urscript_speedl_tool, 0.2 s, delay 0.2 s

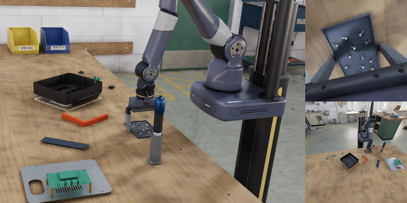R 10 650 1534, 0 100 1, -91 0 -40, 108. Base. Camera 664, 3 33 94, 100 -8 0

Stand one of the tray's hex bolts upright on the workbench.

speedl(in_tool([-0.007, 0.001, -0.112, 0.01, 0.21, 0.01]), a=5)
rq_move(5)
set_base([0.000, 0.000, 0.00])
